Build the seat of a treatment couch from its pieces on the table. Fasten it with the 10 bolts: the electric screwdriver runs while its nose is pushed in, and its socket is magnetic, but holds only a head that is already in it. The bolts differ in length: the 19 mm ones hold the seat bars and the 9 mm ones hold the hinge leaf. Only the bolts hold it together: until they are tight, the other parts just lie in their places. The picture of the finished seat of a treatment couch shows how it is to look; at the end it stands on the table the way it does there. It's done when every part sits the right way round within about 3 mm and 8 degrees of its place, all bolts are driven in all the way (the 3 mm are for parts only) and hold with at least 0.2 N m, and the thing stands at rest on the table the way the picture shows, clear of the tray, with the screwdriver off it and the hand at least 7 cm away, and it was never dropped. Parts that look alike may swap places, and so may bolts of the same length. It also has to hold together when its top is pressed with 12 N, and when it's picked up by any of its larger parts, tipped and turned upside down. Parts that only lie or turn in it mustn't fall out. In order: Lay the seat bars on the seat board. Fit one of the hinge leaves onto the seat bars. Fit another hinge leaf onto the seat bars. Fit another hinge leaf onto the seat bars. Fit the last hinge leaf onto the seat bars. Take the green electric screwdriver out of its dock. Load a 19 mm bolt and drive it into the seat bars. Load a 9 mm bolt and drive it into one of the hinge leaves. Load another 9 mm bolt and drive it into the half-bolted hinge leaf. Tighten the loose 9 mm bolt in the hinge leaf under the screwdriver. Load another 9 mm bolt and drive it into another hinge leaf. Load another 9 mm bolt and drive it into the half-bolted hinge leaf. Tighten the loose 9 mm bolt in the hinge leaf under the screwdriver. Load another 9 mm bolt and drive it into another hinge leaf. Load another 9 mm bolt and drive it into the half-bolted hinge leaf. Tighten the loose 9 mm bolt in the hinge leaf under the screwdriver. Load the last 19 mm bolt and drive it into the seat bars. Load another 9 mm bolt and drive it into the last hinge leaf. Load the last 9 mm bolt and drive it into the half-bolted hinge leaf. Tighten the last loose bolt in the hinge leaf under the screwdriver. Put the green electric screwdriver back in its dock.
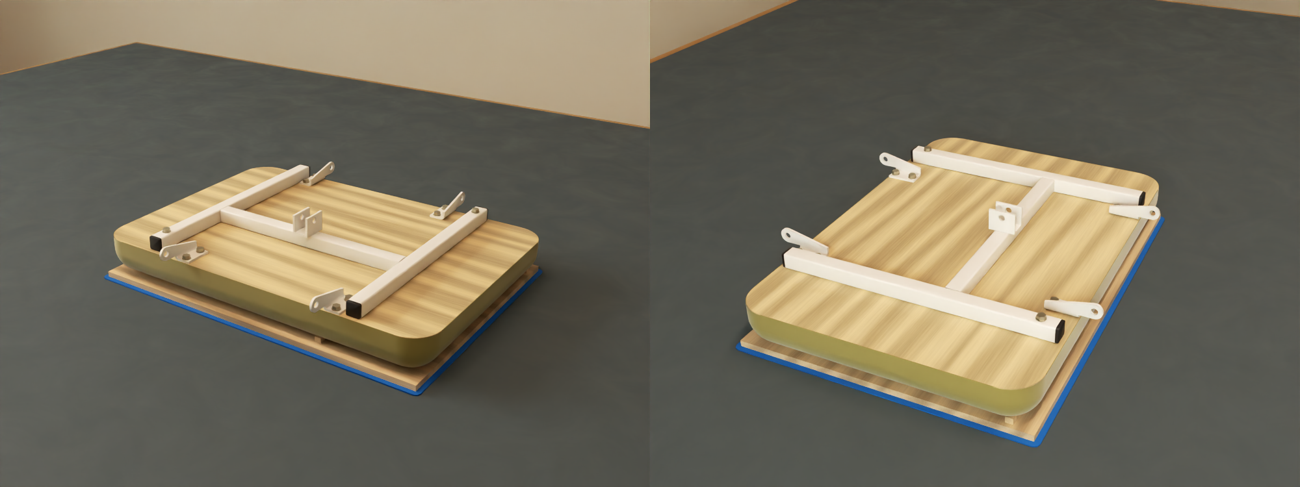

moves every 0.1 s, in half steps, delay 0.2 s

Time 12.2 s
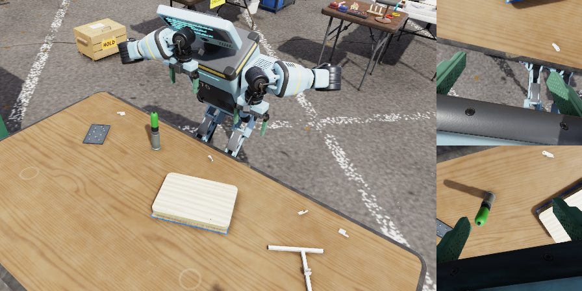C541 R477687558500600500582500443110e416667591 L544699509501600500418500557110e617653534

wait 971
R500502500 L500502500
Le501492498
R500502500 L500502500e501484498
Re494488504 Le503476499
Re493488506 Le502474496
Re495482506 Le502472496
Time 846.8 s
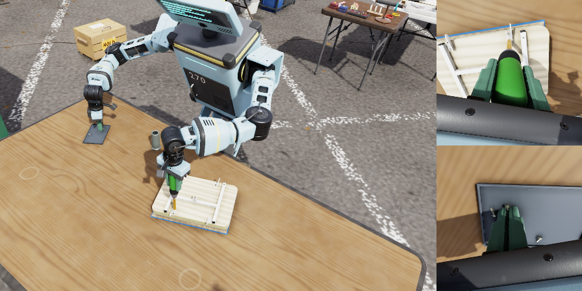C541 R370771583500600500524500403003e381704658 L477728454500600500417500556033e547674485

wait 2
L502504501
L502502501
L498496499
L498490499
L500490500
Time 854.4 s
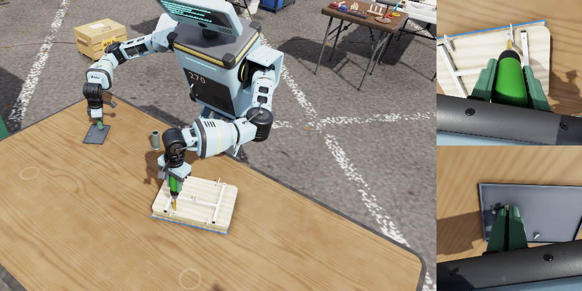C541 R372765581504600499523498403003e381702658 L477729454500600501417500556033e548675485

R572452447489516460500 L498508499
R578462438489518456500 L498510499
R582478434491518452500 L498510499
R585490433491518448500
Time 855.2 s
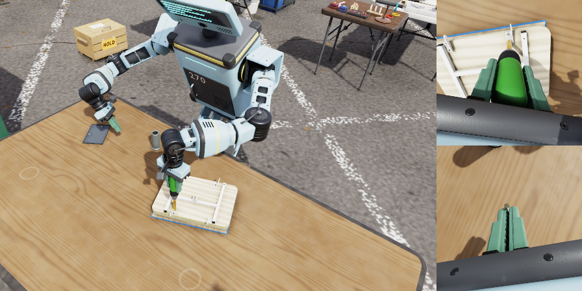C541 R403752558559578480492481402003e384712646 L477730454501600500417501556033e547675485

R583478432498512446500
R581472431498510446500 L498508499
R579470432500510445500
R575472435502508446500
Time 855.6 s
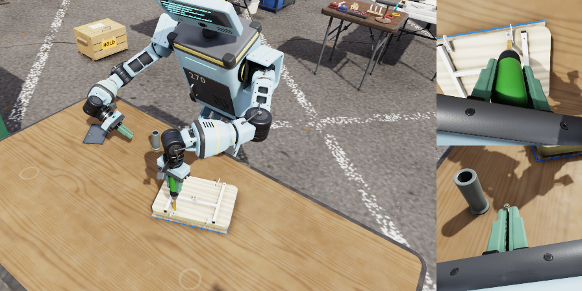C541 R424747541585544471474487404003e393725633 L477730454501600500417500556033e547675485

R565478443501506454500
R553484454499504467500
R538490469500502480500
R523494482 L500508500e503496499
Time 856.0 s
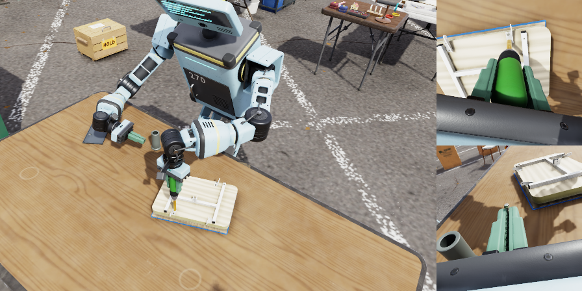C541 R439742529593514467467499406003e403733623 L477730454501600500417500556033e547675485

R512498492
R503500497500500500500
L498508499
hold
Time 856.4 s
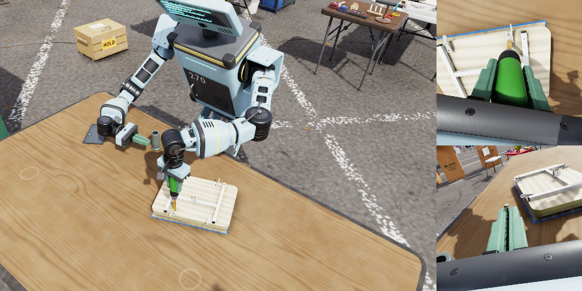C541 R442741527594510467467500406003e405734621 L477730454501600500417500556033e547675485

hold
R500500500 L500510500
hold
hold
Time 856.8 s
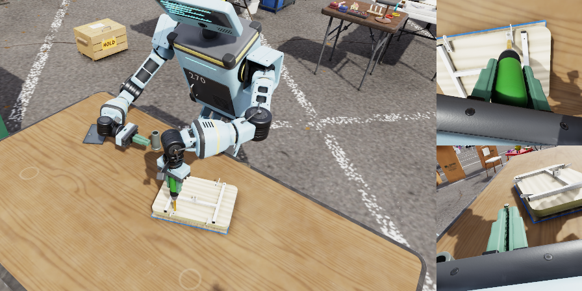C541 R442741527594510467467500406003e405734621 L477730454501600500417500556033e547675485

hold
L497508501
hold
L500508500
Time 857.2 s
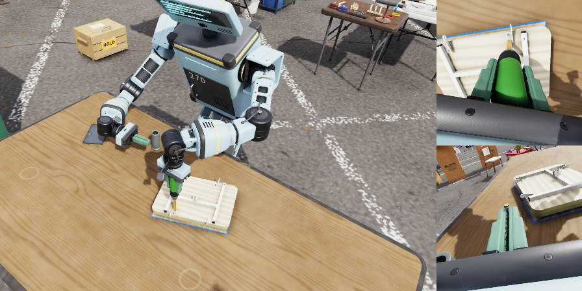C541 R442741527594510467467500406003e405734621 L477730454501600500417500556033e547675485

hold
hold
hold
hold
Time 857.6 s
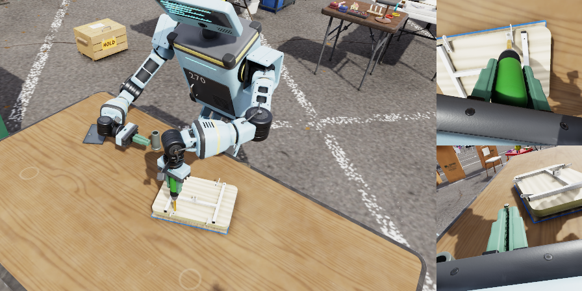C541 R442741527594510467467500406003e405734621 L477730454500600500417500556033e547675485

hold
hold
hold
hold
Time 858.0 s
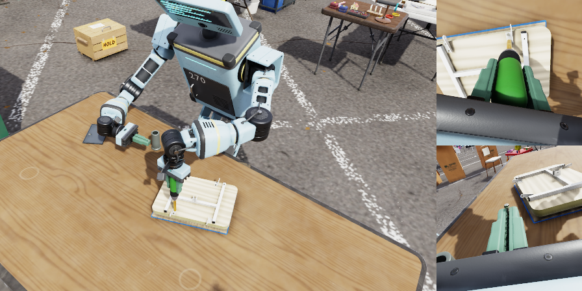C541 R442741527594510467467500406003e405734621 L477730454500600500417500556033e547675485

hold
hold
hold
hold
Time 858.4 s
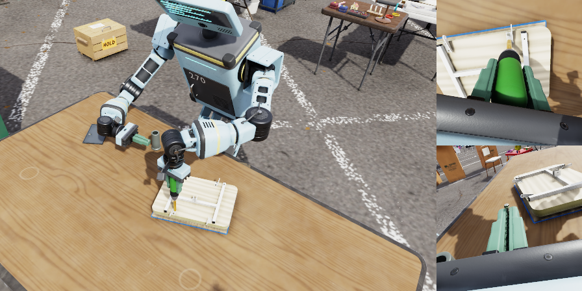C541 R442741527594510467467500406003e405734621 L477730454500600500417500556033e547675485

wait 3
L498508499
L499506497
L497502497
L498500499
hold
L500502500
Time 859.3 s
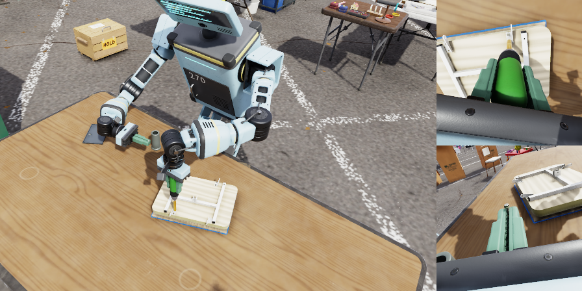C541 R442741527594510467467500406003e405734621 L477730454501600501417500556033e547675485

hold
hold
hold
hold
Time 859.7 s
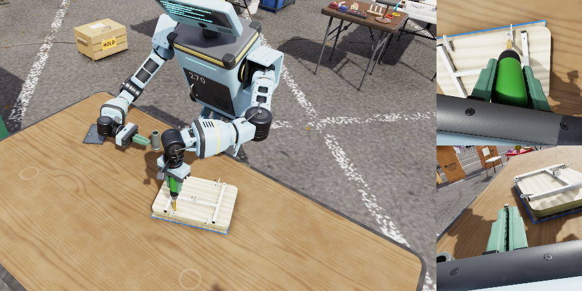C541 R442741527594510467467500406003e405734621 L477730454501600500417500556033e547675485

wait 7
L498502499
L498498499
L499494497
L498490495
L498486490
L496486485
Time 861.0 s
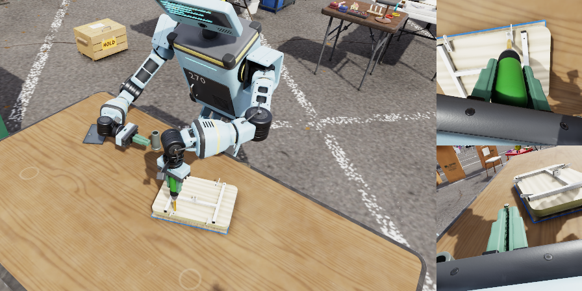C541 R442741527594510467467500406003e405734621 L477730454501600501417500556033e547675485

L494490480
L495502487
L497506492
L497508497
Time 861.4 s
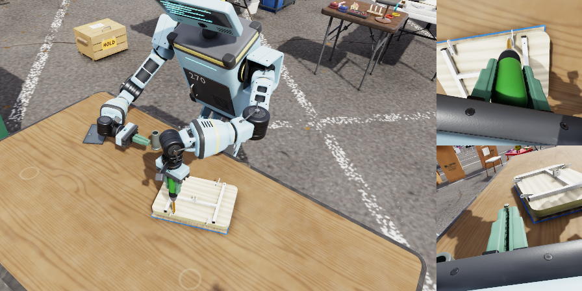C541 R442741527594510467467500406003e405734621 L476728450501600500417500556033e544674485

L498508499
L498512499
L500514500
hold
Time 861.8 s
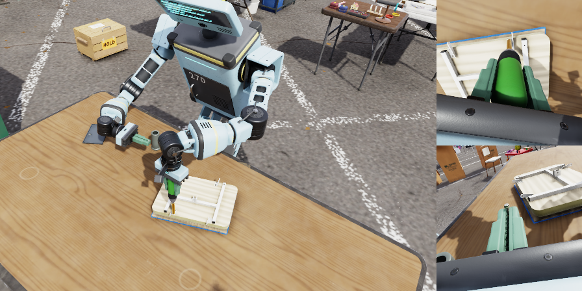C541 R442741527594510467467500406003e405734621 L476729450501600500417501556033e543674486

hold
L500508500
hold
hold
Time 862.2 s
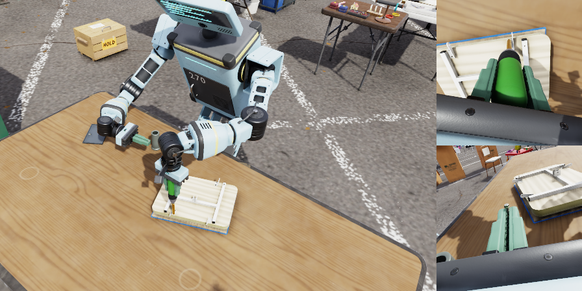C541 R442741527594510467467500406003e405734621 L476730450501600500417501556033e543675486

hold
hold
hold
hold
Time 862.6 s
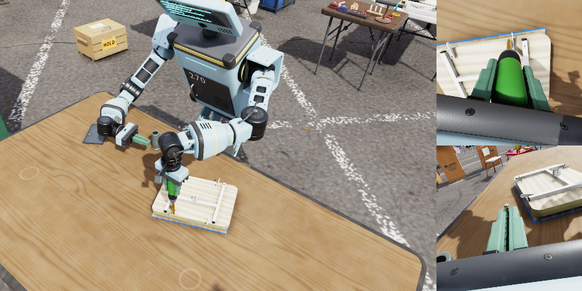C541 R442741527594510467467500406003e405734621 L476730450501600500417501556033e543675486

hold
L500508500
hold
L500508500
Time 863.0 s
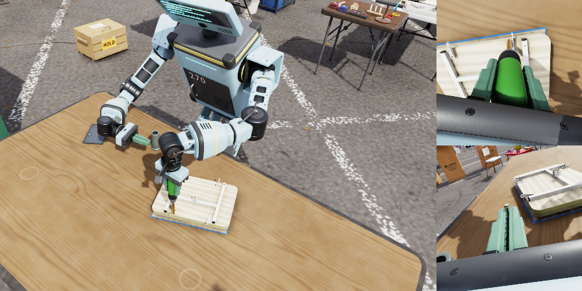C541 R442741527594510467467500406003e405734621 L476730450501600500417501556033e544675486

hold
hold
hold
hold
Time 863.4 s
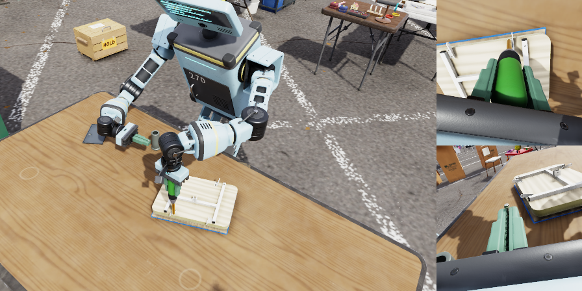C541 R442741527594510467467500406003e405734621 L476730450501600500417501556033e544675486

hold
L498508499
hold
hold
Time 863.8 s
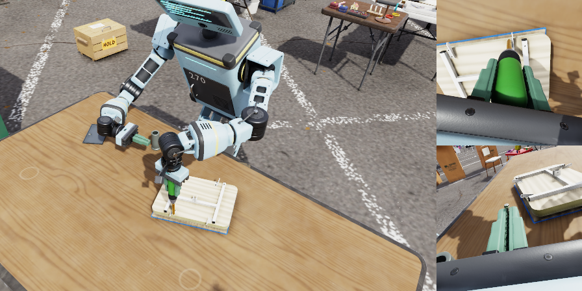C541 R442741527594510467467500406003e405734621 L476730450501600500417501556033e544675486

L500508500
hold
hold
hold
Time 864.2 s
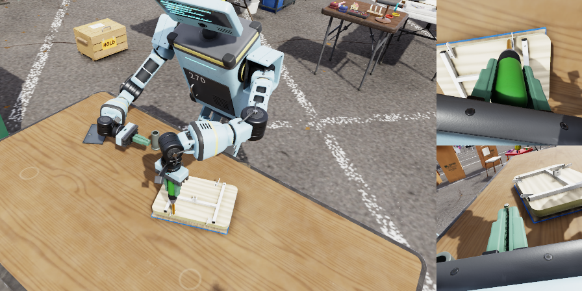C541 R442741527594510467467500406003e405734621 L476730450501600500417501556033e543675486

hold
L500504500
L500502500
L500500500
L500500500
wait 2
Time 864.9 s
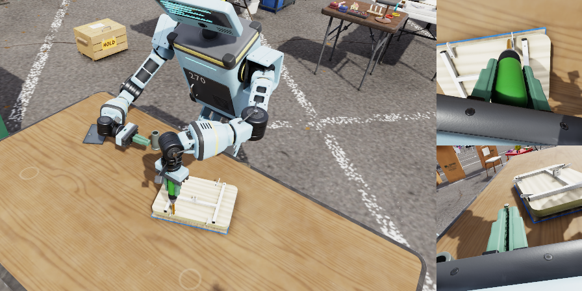C541 R442741527594510467467500406003e405734621 L476730450501600500417501556033e544675486

hold
hold
hold
hold
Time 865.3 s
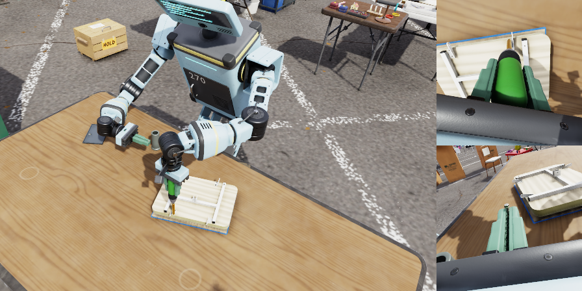C541 R442741527594510467467500406003e405734621 L476730450501600500417501556033e544675486

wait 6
L500500500
L500494500
L498484504
L493470515
L486462531
L476464548
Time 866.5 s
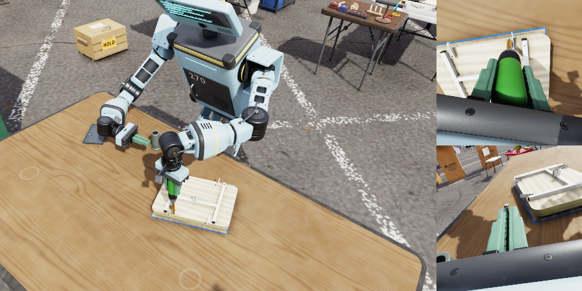C541 R442741527594510467467500406003e405734621 L476728450501600500417500556033e544674485

L467464564e490480502
L461466577
L460468585
L459470591
